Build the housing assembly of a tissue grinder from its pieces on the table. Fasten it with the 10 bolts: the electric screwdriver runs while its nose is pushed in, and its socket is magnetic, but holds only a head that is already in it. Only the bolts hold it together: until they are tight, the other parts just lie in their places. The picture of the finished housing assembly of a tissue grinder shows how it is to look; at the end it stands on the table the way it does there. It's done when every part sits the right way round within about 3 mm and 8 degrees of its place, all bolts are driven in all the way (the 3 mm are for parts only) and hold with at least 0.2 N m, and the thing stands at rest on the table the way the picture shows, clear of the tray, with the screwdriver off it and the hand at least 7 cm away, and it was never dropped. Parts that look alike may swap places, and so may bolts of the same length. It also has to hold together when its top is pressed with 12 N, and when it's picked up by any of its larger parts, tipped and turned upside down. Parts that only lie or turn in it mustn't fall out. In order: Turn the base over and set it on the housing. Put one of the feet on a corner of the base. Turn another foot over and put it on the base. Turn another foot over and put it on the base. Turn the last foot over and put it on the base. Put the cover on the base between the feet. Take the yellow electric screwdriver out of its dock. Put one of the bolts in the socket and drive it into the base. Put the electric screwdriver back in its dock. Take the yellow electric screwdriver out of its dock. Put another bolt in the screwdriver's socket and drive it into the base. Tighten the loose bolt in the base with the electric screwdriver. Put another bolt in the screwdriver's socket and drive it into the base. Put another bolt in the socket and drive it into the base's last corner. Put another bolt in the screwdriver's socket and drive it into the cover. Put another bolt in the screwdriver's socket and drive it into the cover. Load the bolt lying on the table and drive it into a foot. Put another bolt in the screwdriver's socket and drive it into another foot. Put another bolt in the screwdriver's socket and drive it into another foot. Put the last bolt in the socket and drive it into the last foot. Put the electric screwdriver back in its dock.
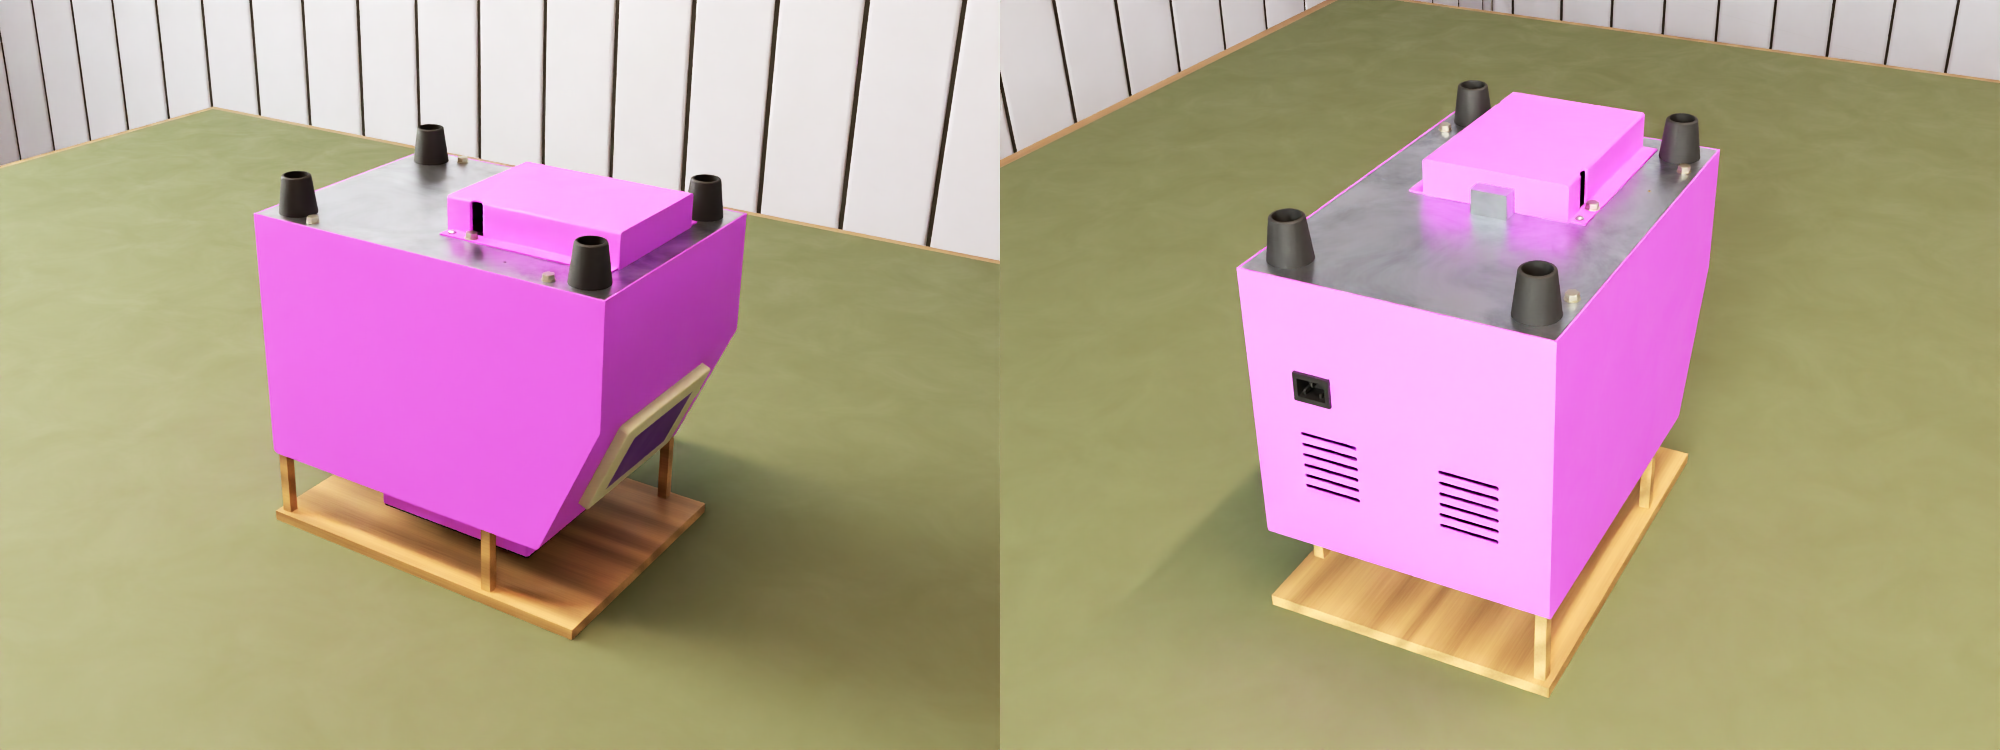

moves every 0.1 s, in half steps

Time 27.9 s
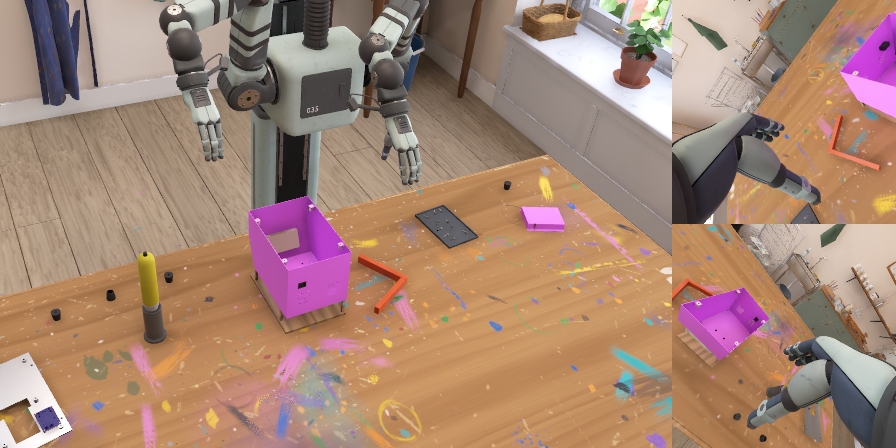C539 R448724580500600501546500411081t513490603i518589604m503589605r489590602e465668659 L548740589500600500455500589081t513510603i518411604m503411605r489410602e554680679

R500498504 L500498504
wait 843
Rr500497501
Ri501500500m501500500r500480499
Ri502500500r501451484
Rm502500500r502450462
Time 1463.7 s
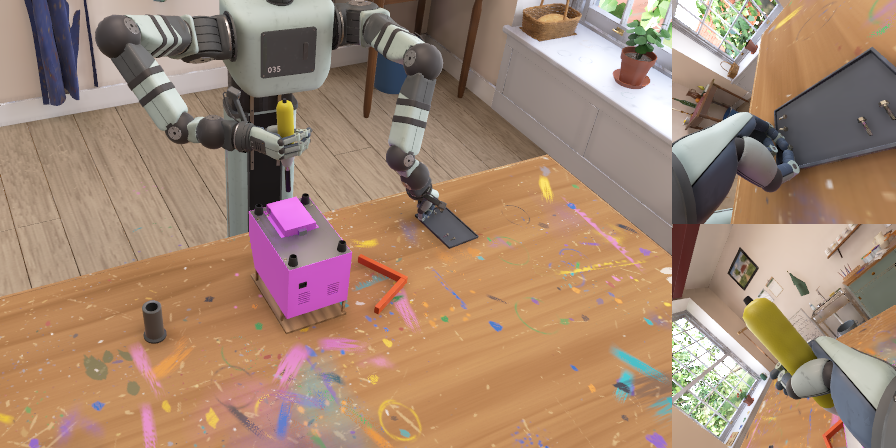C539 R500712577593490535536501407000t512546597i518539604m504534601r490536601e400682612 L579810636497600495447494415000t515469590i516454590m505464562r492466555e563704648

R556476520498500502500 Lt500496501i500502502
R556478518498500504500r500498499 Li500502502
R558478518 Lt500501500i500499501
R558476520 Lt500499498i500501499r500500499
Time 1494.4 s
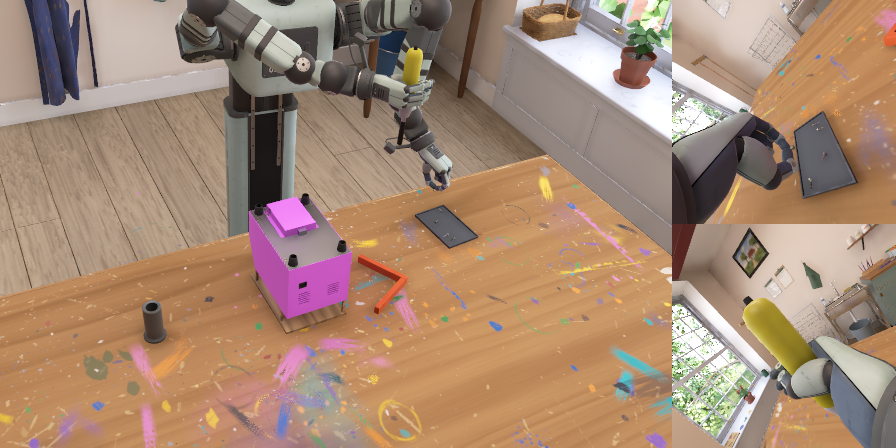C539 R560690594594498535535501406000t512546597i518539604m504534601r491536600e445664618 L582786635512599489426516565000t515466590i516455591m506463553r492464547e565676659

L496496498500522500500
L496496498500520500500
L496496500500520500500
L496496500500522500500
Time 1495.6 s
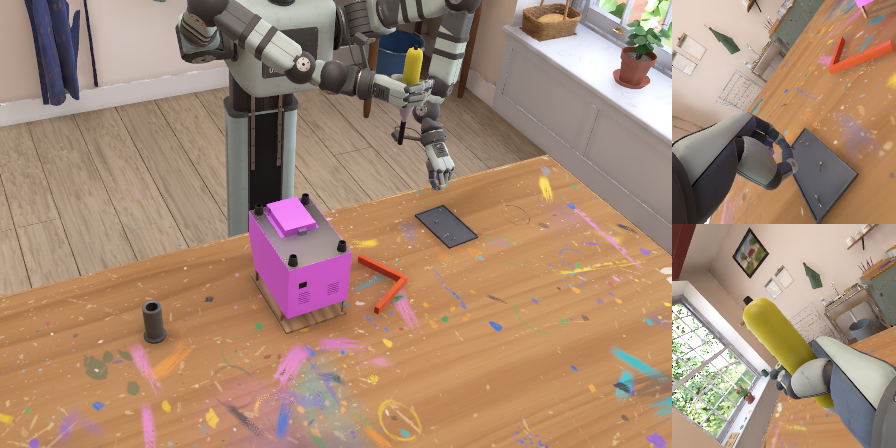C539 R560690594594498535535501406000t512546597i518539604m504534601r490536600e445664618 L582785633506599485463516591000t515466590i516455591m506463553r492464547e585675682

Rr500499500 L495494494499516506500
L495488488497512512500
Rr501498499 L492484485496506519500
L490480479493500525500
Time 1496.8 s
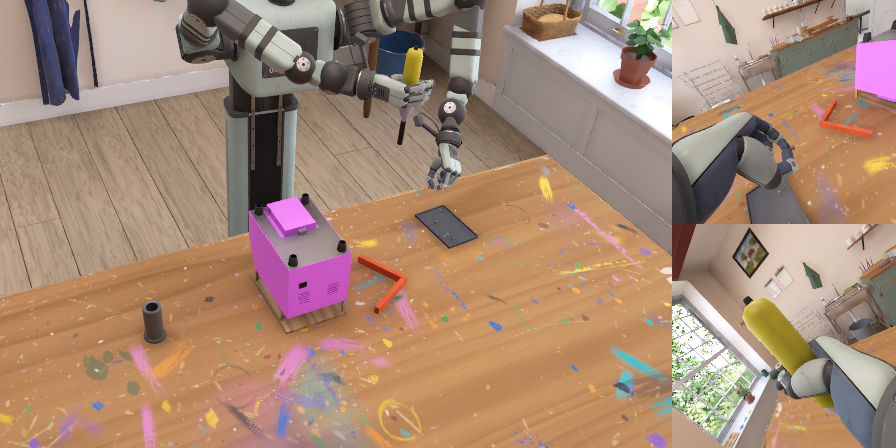C539 R560690594594498535535501406000t512546597i518539604m504534601r491536600e445664618 L575774618454583469457509590000t515466590i516455591m506463553r492464547e592679693

L490484479491496525500
L490482479489496525500
Rr500498499 L490482479491496525500
L490482479491496525500
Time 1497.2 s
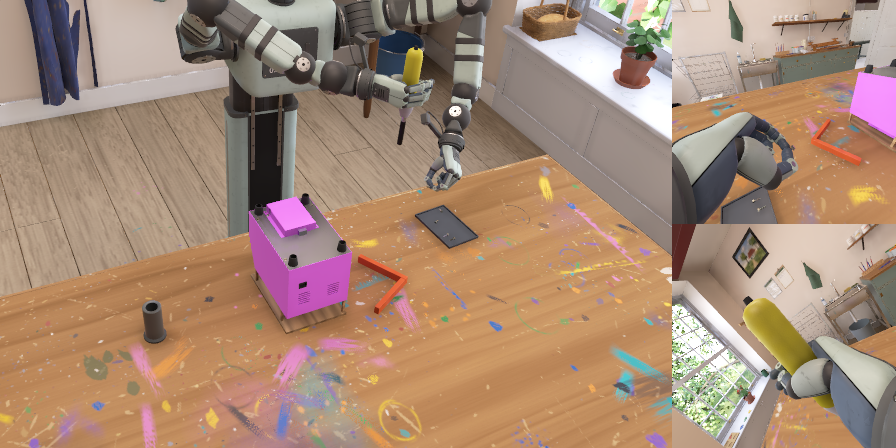C539 R560690594594498535535501406000t512546597i518539604m504534601r490537601e445664618 L573770614441572463454507588000t515466590i516455591m506463553r492464547e595684694

L490484481490496523500
Rr501498499 L490486483490498521500
L490486483490498519500
L490486483492496519500
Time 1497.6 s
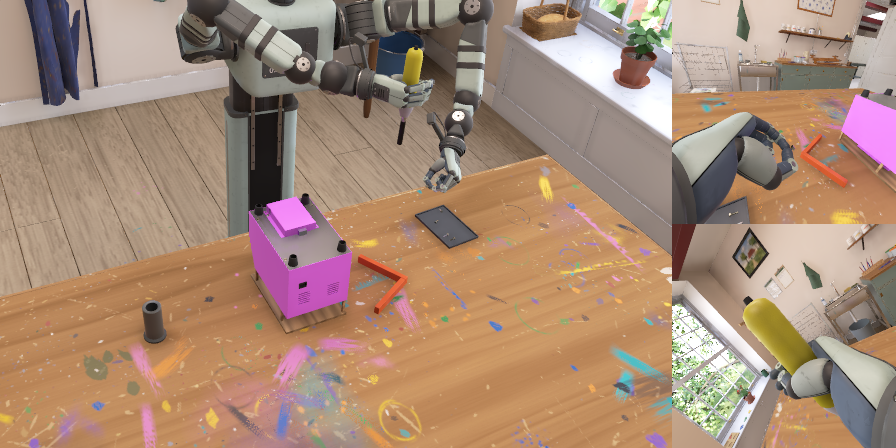C539 R560690594594498535535501406000t512546597i518539604m504534601r490536600e445664618 L571767608430557457451505587000t515466590i516455591m506463553r492464547e597689694

L490486483492496519500
Rr500499499 L490486485492498519500
L490486485490498519500
L490486485490498517500
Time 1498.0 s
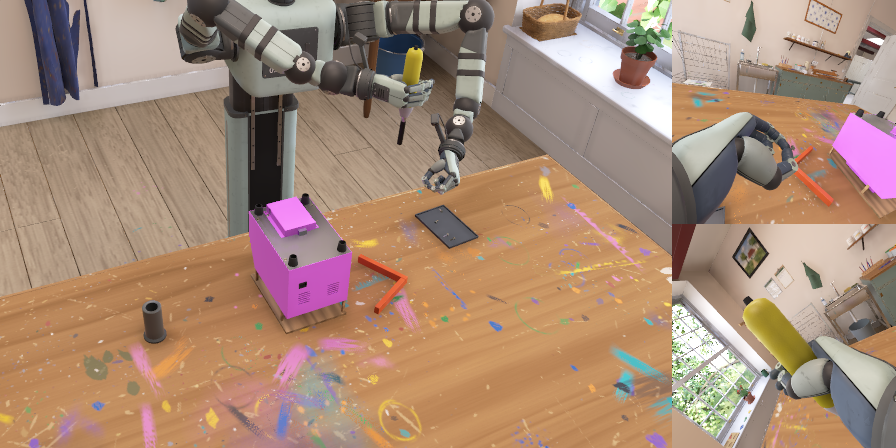C539 R560690594594498535535501406000t512546597i518539604m504534601r490536600e444664618 L569763604423543452448503586000t515466590i516455591m506463553r492464547e598694693

L490488485490498517500
L490486485490498517500
L490488485492496517500
L490488485492496517500
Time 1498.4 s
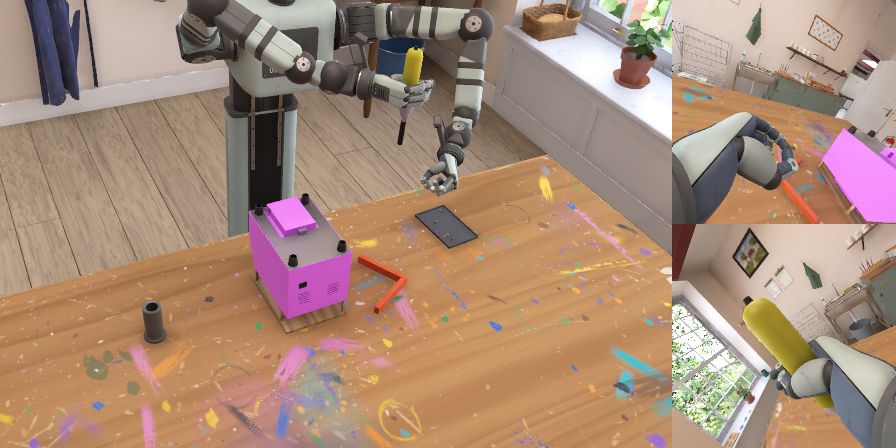C539 R560690594594498535535501406000t512546597i518539604m504534601r490536600e444664618 L568761601420529448446502584000t515466590i516455591m506463553r492464547e598700692

L488488485490498517500
L488486485490498517500
L490486485490498517500i501505498
L490486485490498517500
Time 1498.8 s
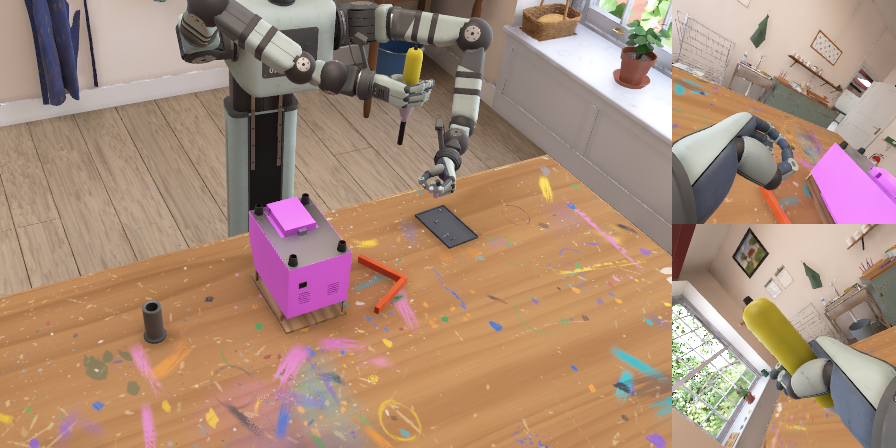C539 R560690594594498535535501406000t512546597i518539604m504534601r490536600e444664618 L566758597417515446445500584000t515466590i516456591m506463553r492464547e598705689

L490488485490498515500
L490488485490498515500
L488488485490498517500
Rr500500501 L488488485488498515500
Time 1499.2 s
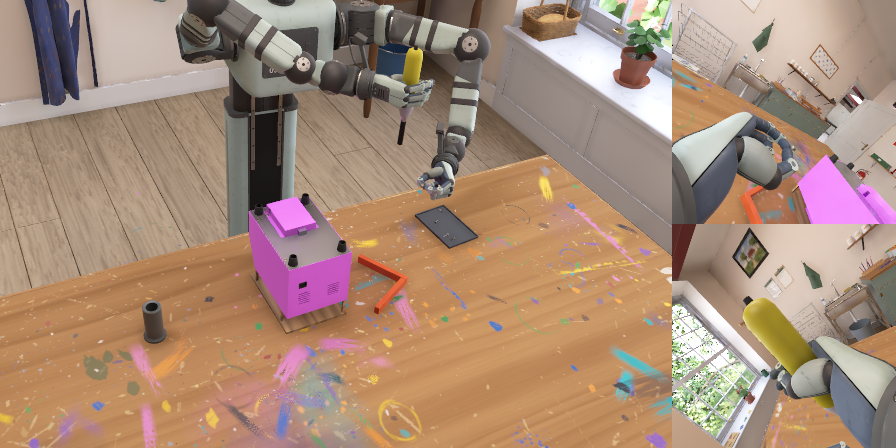C539 R560690594594498535535501406000t512546597i518539604m504534601r490536600e444664618 L565755593417500444444500583000t515466590i516456592m506463553r492464547e597711685

L488488485488496515500
Rr500499500 L490488485490496515500
Rr501497498 L490488485490498515500
L489488487491498513500
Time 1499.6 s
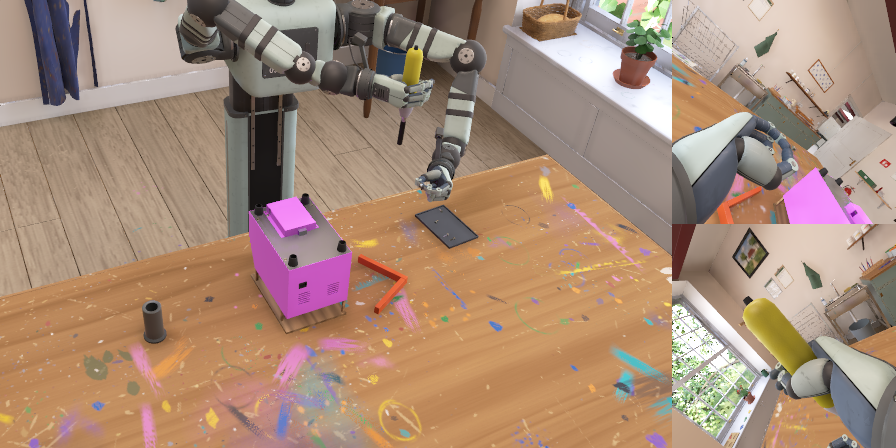C539 R560690594594498535535501406000t512546597i518539604m504534601r490536601e444664618 L563753589419486443442500582000t515466590i516456592m506463553r492464547e595717681

L491490491493498511500
Rr499500500 L493492495495500507500
L496496498496500504500
L496496500
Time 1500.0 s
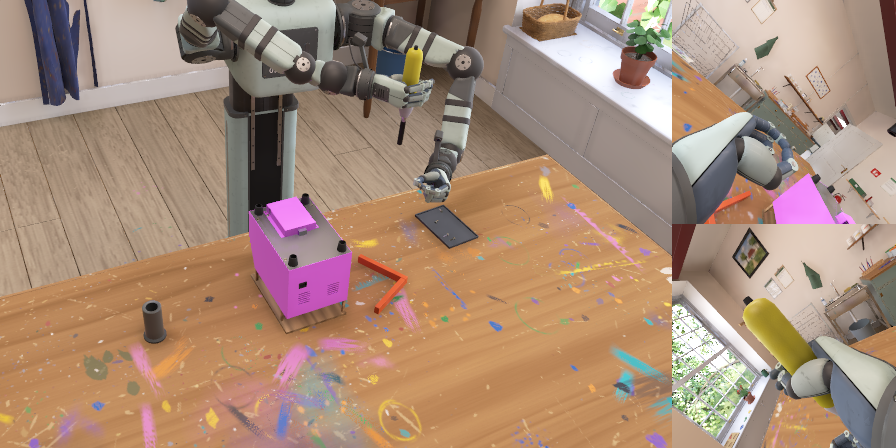C539 R560690594594498535535501406000t512546597i518539604m504534601r490536600e445664618 L562751588421479443442500581000t515466590i516456592m506463553r492464547e594720680

Rr501498500
hold
hold
hold
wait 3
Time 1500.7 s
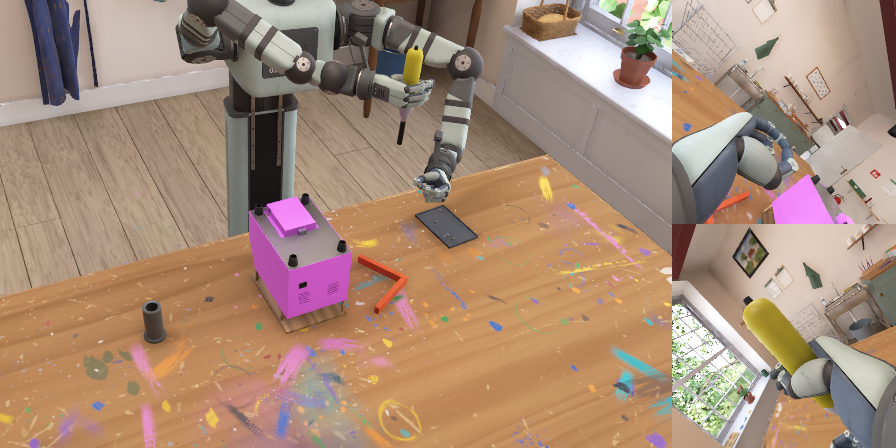C539 R560690594594498535535501406000t512546597i518539604m504534601r490536601e445664618 L562751587421479443442500581000t515466590i516456592m506463553r492464547e594720679

Rr500497499 Li500505497
hold
hold
hold
hold
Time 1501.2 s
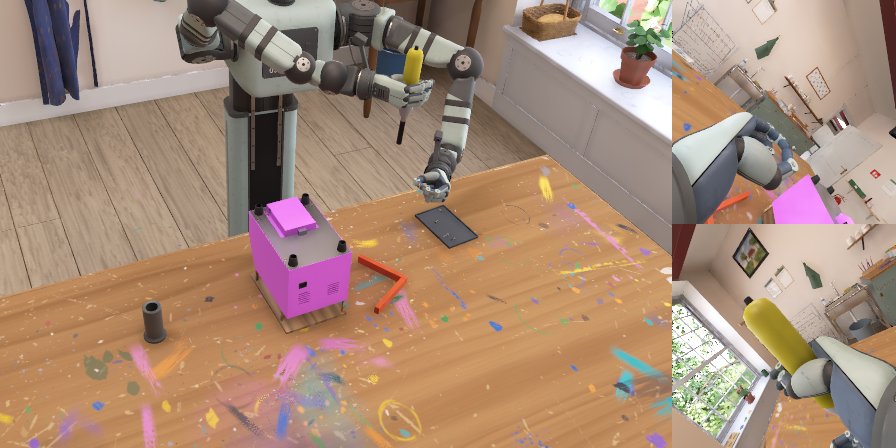C539 R560690594594498535535501406000t512546597i518539604m504534601r489536601e445664618 L562751587421479443442500581000t515466590i516456592m506463553r492464547e594720680

hold
Rr502497498
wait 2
Rr500499499
Rr499500500
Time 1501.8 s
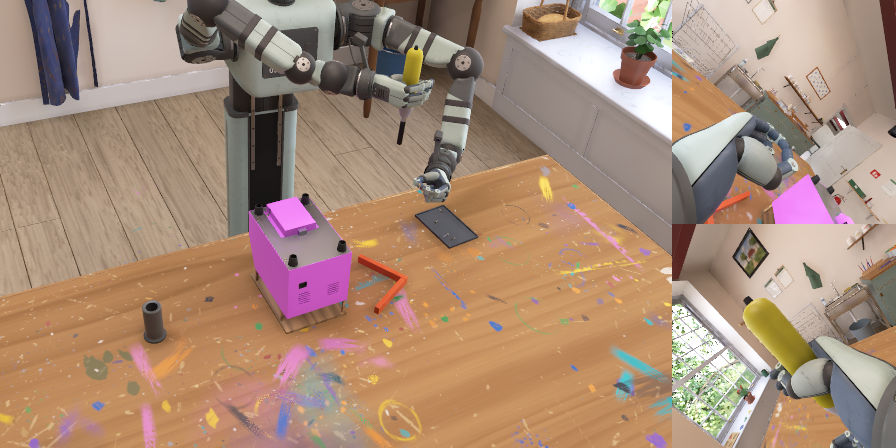C539 R560690594594498535535501406000t512546597i518539604m504534601r491535600e445664618 L562751587421479443442500581000t515466590i516456592m506463553r492464547e594720680

hold
hold
Rr501497499
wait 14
Lt501495498
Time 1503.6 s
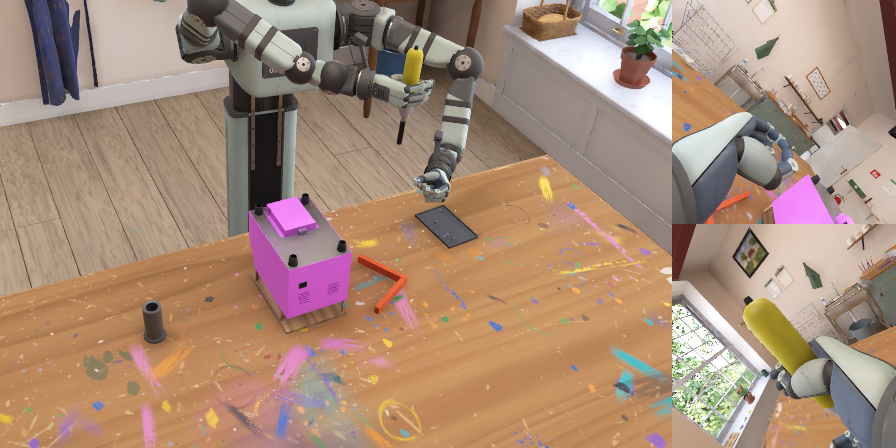C539 R560690594594498535535501406000t512546597i518539604m504534601r490535600e445664618 L562751587421479443442500581000t515466590i516456592m506463553r492464547e594720680

hold
Li501505496
hold
hold
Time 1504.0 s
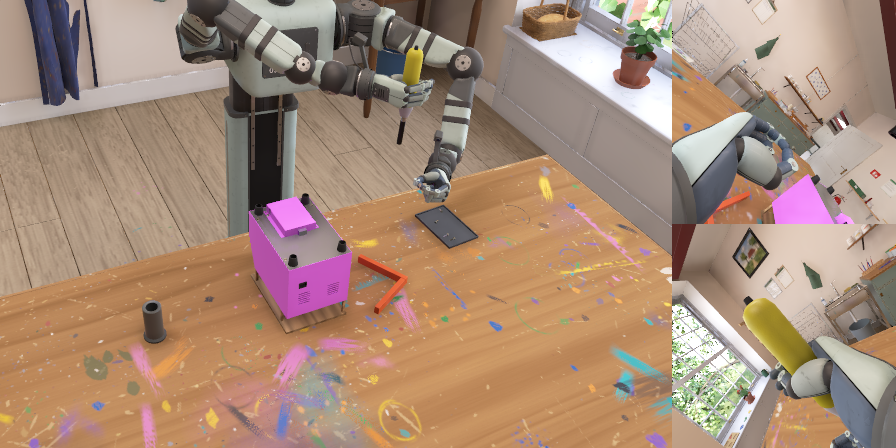C539 R560690594594498535535501406000t512546597i518539604m504534601r490535600e445664618 L562751587421479443442500581000t515466590i516456591m506463553r492464547e594720680

hold
Li501505497
hold
hold
Lt501495497
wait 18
R498502502500498500500t505518489r500498499
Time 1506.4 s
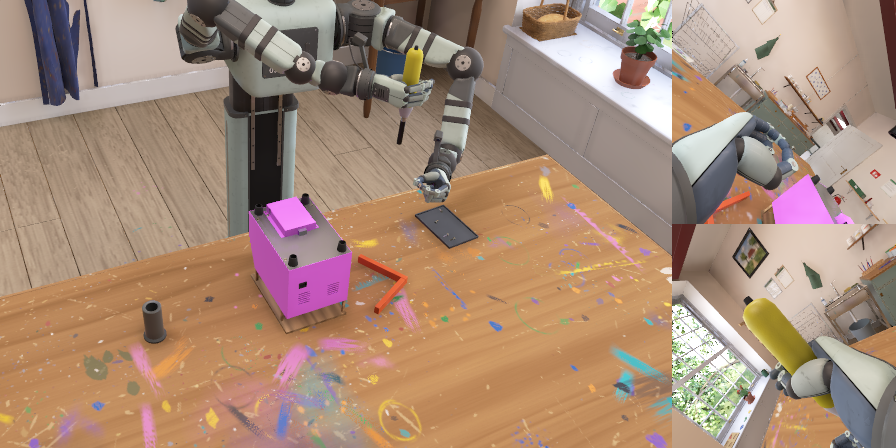C539 R560690594594498535535501406000t512546597i518539604m504534601r490535600e445664618 L562751587421479443442500581000t515466590i516456591m506463553r492464547e594720680

R502510500500494500500
R506526497500486500500
R512540495498478500500
R515550492498474500500
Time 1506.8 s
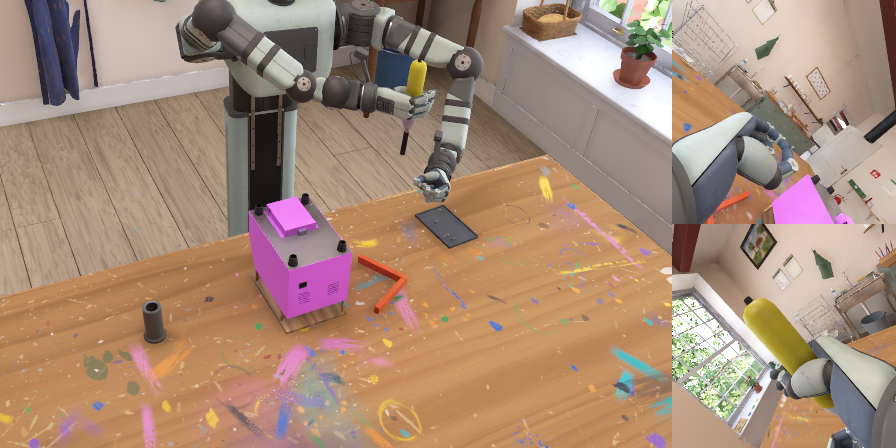C539 R562697594589498546546500411000t512546597i518539604m504534601r490535600e447670614 L562751587421479443442500581000t515466590i516456591m506463553r492464547e594720680

R517554492500472498500
R518552496500472498500
R516550496500474498500
R512540497500478500500
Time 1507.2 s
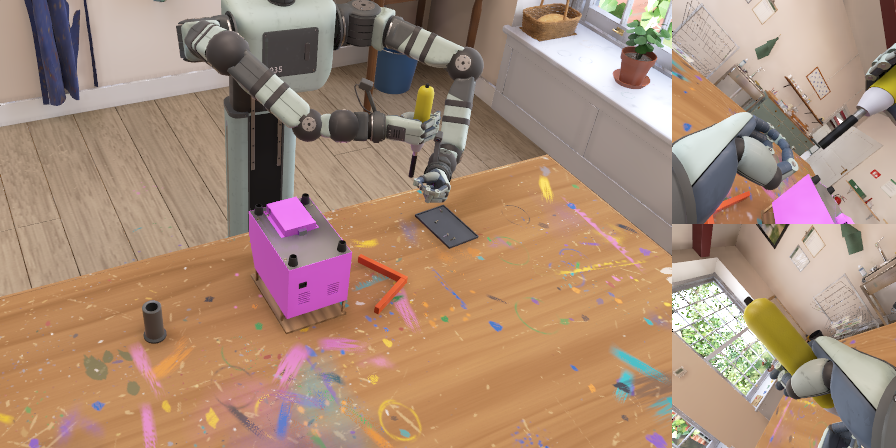C539 R566709593578496563563500422000t512546597i518539604m504534601r490535600e454686609 L562751587421479443442500581000t515466590i516456591m506463553r492464547e594720680

R506528499498486500500
R502512502498492500500
R498502502
hold
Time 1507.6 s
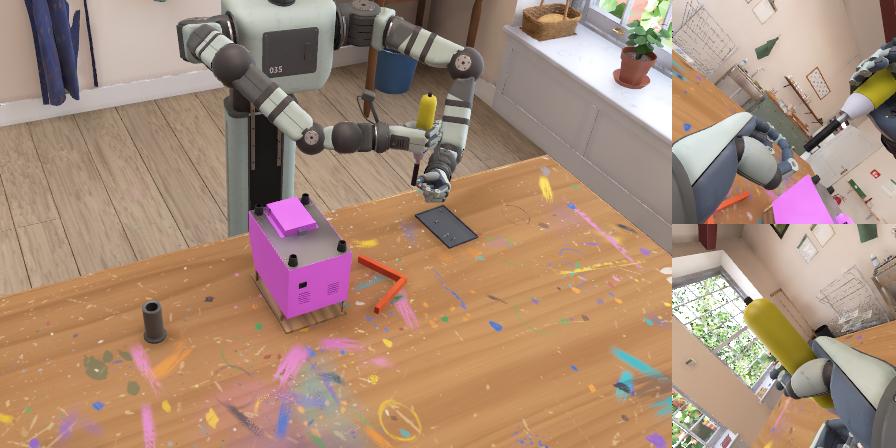C539 R567712592574497567567500426000t512546597i518539604m504534601r490535600e457692608 L562751587421479443442500581000t515466590i516456591m506463553r492464547e594720680

hold
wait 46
Lt500495497
hold
hold
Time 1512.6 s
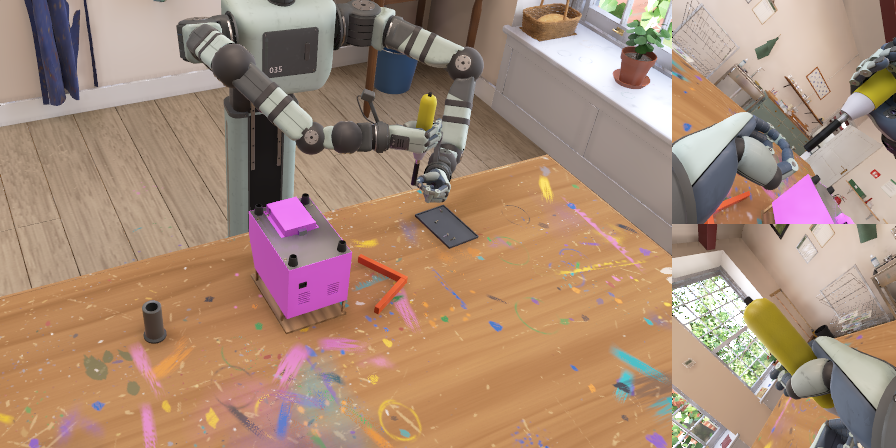C539 R567712592574497567567500426000t512546597i518539604m504534601r490535600e457692608 L562751587421479443442500581000t515466590i516456591m506463553r492464547e594720680

hold
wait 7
R501498506
R505498510
R512498515
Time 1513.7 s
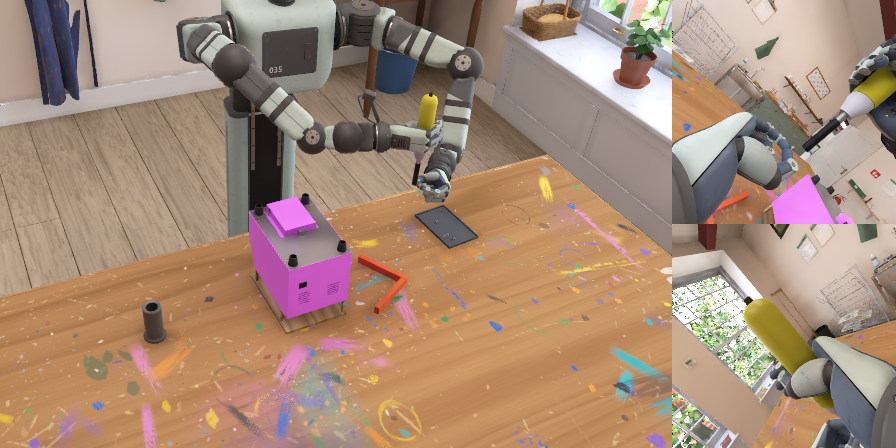C539 R568712593574497567567500426000t512546597i518539604m504534601r490535600e458692608 L562751587421479443442500581000t515466590i516456591m506463553r492464547e594720680

R514500517
R511500513
R507500509
R501500506
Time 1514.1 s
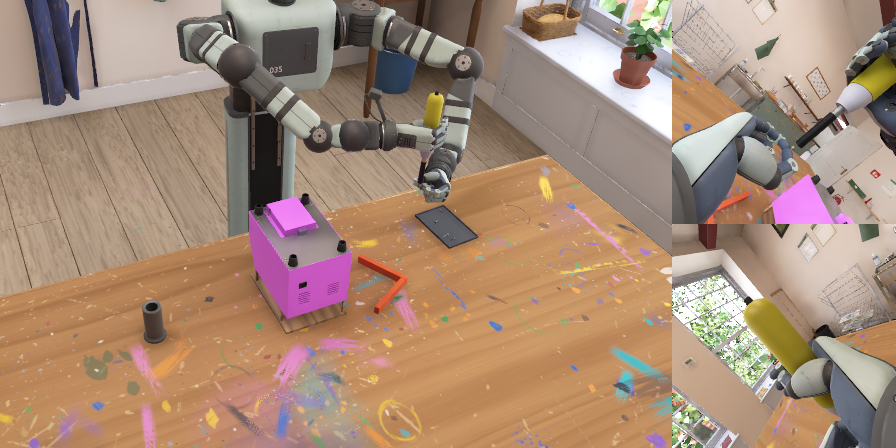C539 R571712595574497567567499426000t512546597i518539604m504534601r490535600e460693609 L562751588421479443442500581000t515466590i516456591m506463553r492464547e594720680

hold
hold
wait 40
R496498502
R496500502
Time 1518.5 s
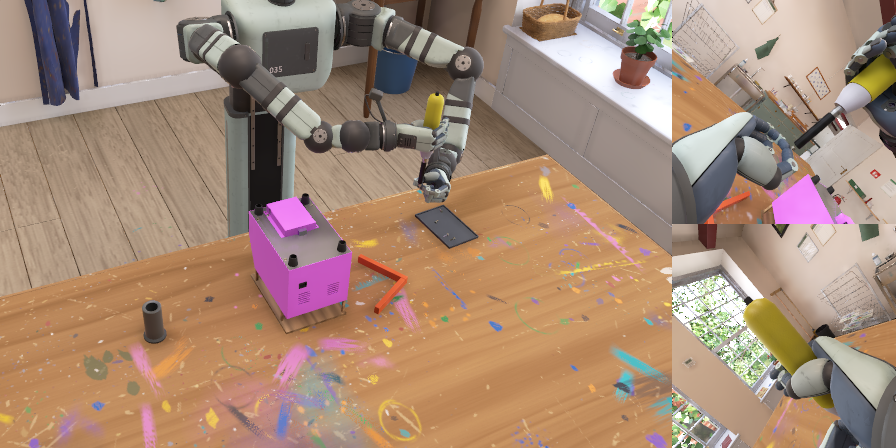C539 R572713596574497567567500426000t512546597i518539604m504534601r490535600e461693609 L562751587421479443442500581000t515466590i516456591m506463553r492464547e594720680

R496500502
R496500502
hold
R496500502
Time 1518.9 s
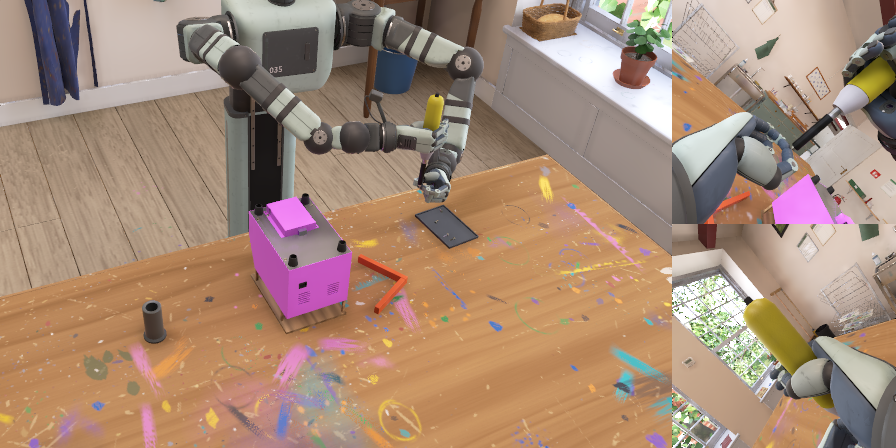C539 R572714595574497567567500426000t512546597i518539604m504534601r490535600e461694609 L562751587421479443442500581000t515466590i516456591m506463553r492464547e594720680

hold
R496500502
hold
Lt501495497
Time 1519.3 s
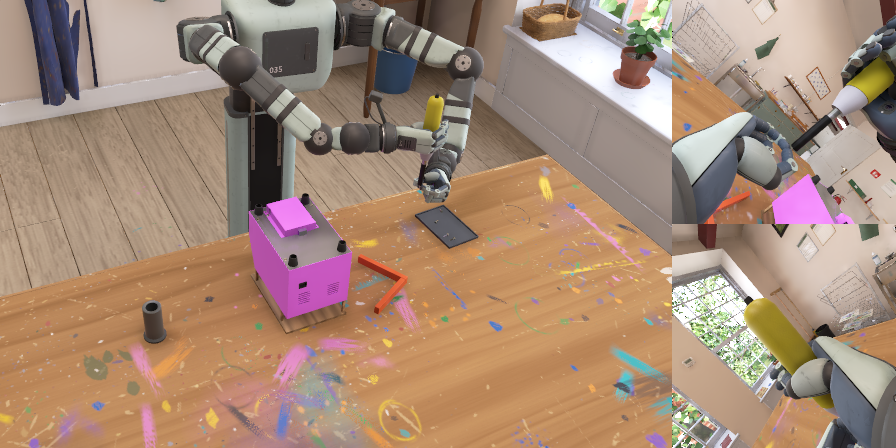C539 R572714595574497567567500426000t512546597i518539604m504534601r490535600e461694609 L562751587421479443442500581000t514466590i516456591m506463553r492464547e594720680

hold
hold
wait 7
R496494502
R496492502
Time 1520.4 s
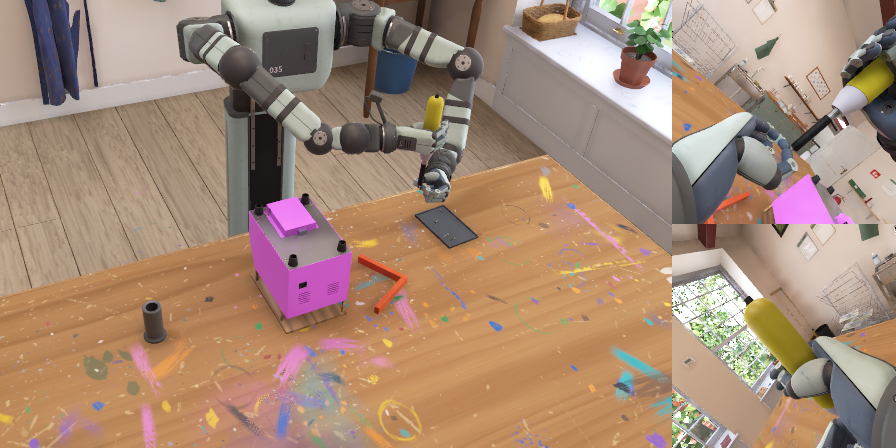C539 R572714595574497567567500426000t512546597i518539604m504534601r490535600e461694609 L562751587421479443442500581000t514466590i516456591m506463553r492464547e594720680

R496490502
hold
R496494502
hold
hold
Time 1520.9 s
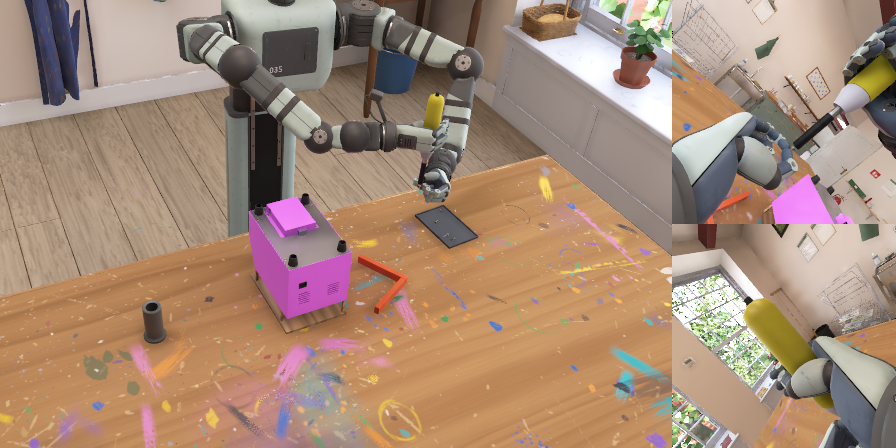C539 R572713595574497567567500426000t512546597i518539604m504534601r490535600e461693609 L562751587421479443442500581000t514466590i516456591m506463553r492464547e594720680

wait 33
Li501504498
hold
hold
Li501505497
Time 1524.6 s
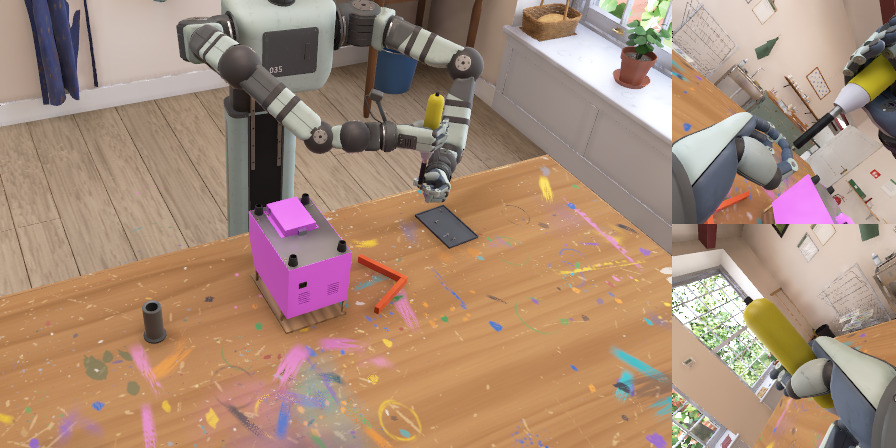C539 R572713595574497567567500426000t512546597i518539604m504534601r490535600e461693609 L562751587421479443442500581000t515466590i516455592m506463553r492464547e594720680

hold
hold
hold
R494498503
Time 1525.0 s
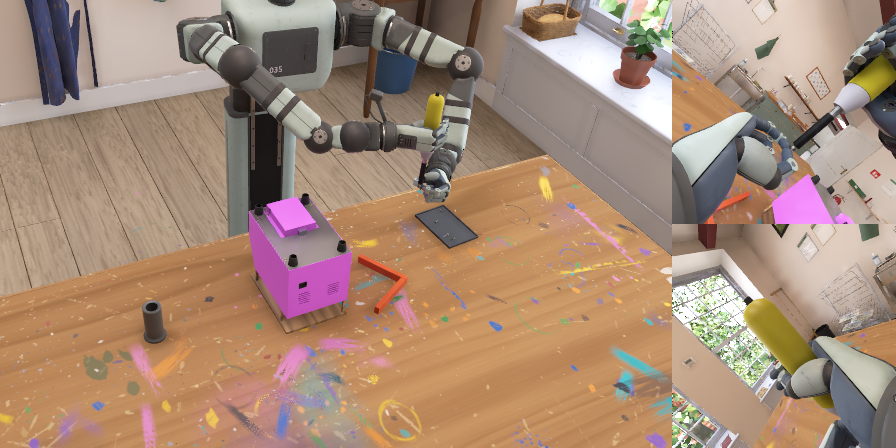C539 R572713595574497567567500426000t512546597i518539604m504534601r490535600e461693609 L562751587421479443442500581000t515465590i517456592m506463553r492464547e594720680

hold
R496500502
hold
R496500502 Lt502495497
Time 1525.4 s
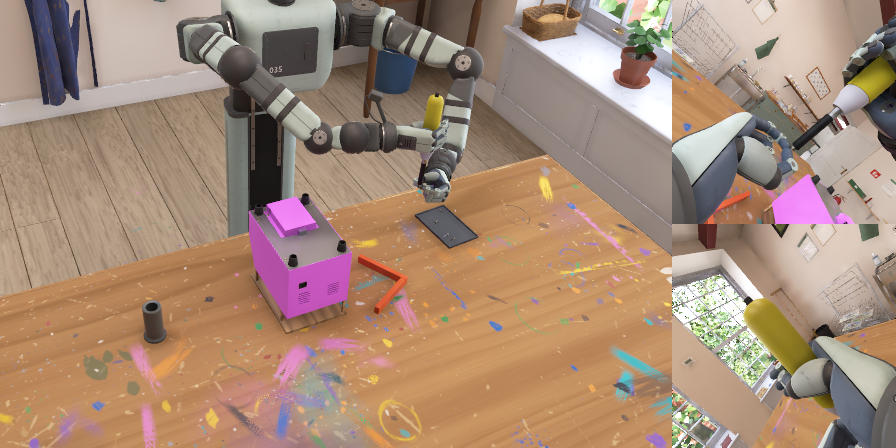C539 R572713595574497567567500426000t512546597i518539604m504534601r490535600e461694609 L562751587421479443442500581000t515465590i517456592m506463553r492464547e594720680

hold
R496500502
R496500502
hold
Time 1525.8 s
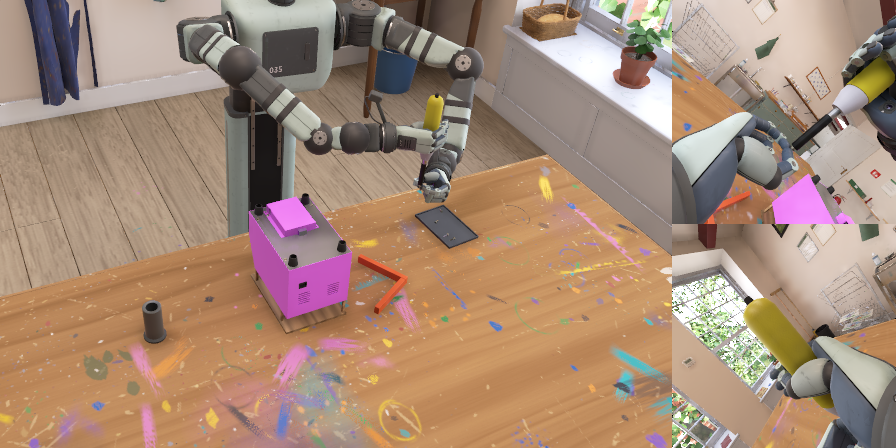C539 R572714595574497567567499426000t512546597i518539604m504534601r490535600e461694609 L562751587421479443442500581000t515466590i517456592m506463553r492464547e594720680

hold
hold
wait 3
Re497516494
hold
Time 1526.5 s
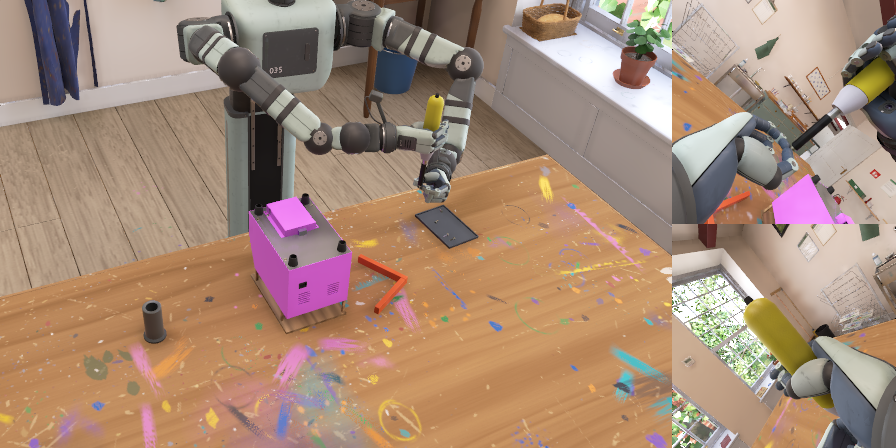C539 R572714596574497567567500426000t512546597i518539604m504534601r490535600e460695608 L562751588421479443442500581000t515466590i517456592m506463553r492464547e594720680

R494498503
hold
hold
R496496502
R496494502
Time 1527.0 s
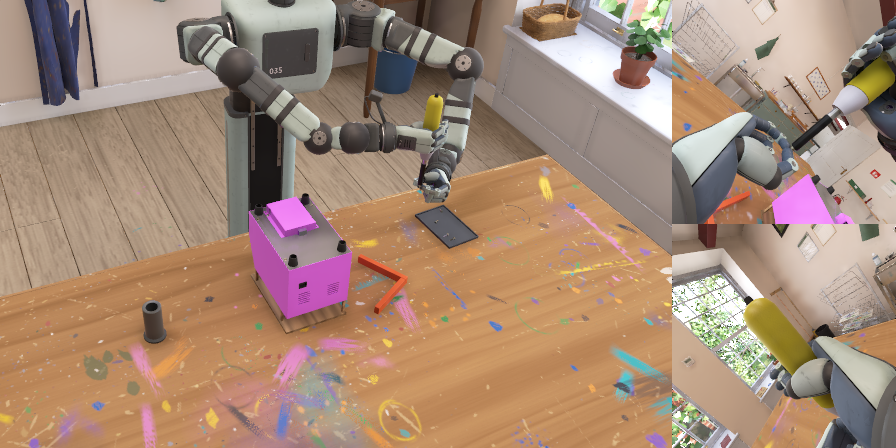C539 R572714596574497567567499426000t512546597i518539604m504534601r490535600e460695608 L562751587421478443442500581000t515466590i517456592m506463553r492464547e594720680

R496490502
hold
hold
hold
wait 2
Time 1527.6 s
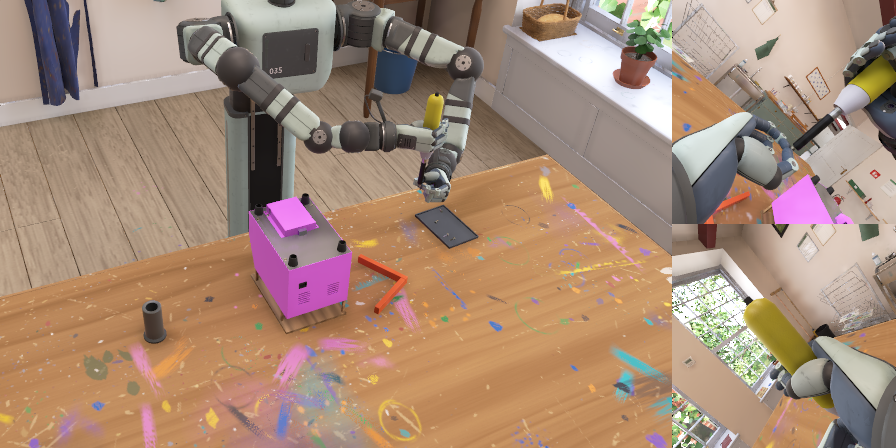C539 R572713596574497567567500426000t512546597i518539604m504534601r490535600e460694608 L562751587421479443442500581000t515466590i517456592m506463553r492464547e594720680

hold
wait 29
Lt502495497
hold
hold
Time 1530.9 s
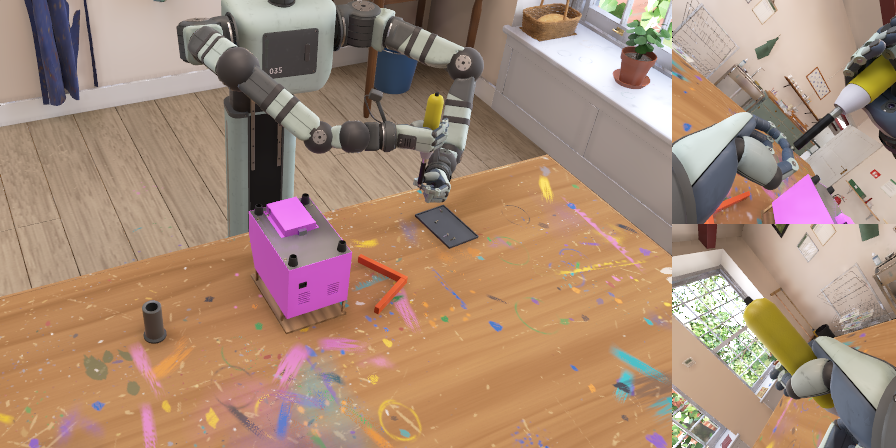C539 R572713596574497567567500426000t512546597i518539604m504534601r490535600e460694608 L562751587421479443442500581000t515466590i517456592m506463553r492464547e594720680

hold
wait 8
R496494502
R492492499
R487492493
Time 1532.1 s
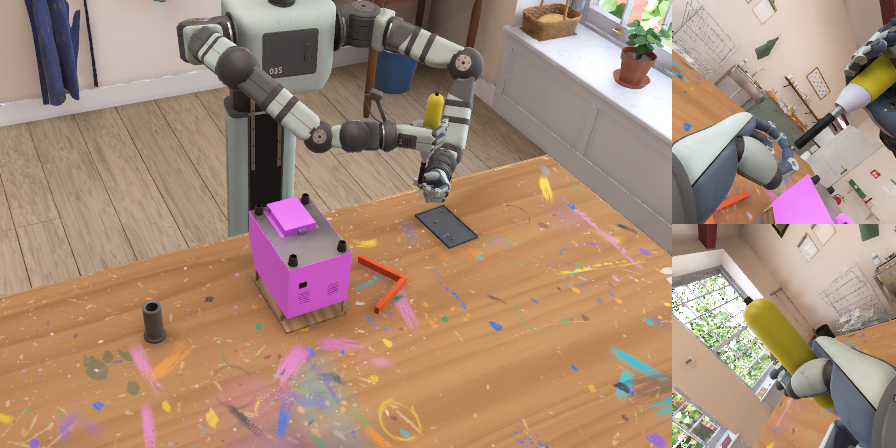C539 R572713596574497567567500426000t512546597i518539604m504534601r490535600e459694608 L562751587421479443442500581000t515466590i517456592m506463553r492464547e594720680

R483492488
R481494488
R485496492
hold
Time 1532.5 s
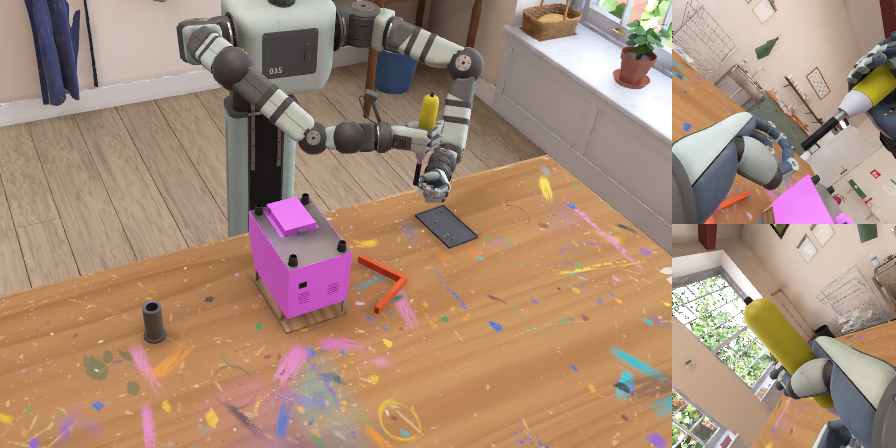C539 R568712593574497567567500426000t512546597i518539604m504534601r490535600e457694607 L562751587421479443442500581000t515466590i517456592m506463553r492464547e594720680

hold
R496498502
hold
hold
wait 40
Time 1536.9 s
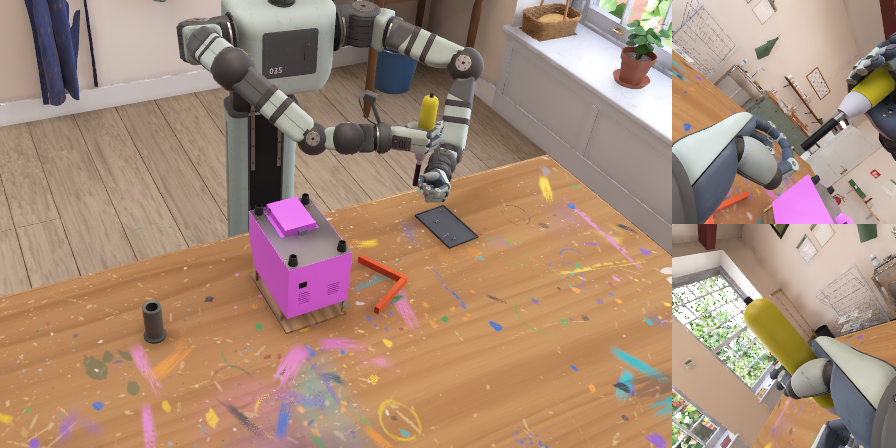C539 R568712592574497567567500426000t512546597i518539604m504534601r490535600e457694607 L562751587421479443442500581000t515466590i517456592m506463553r492464547e594720680

Li500505496
hold
hold
Li501504498
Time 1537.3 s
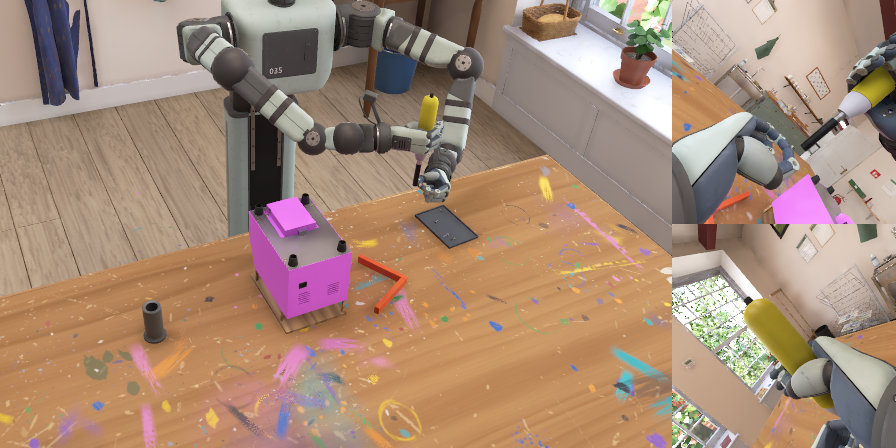C539 R568712592574497567567500426000t512546597i518539604m504534601r490535600e457694607 L562751587421479443442500581000t516466590i516456591m506463553r492464547e594720680

hold
hold
hold
hold
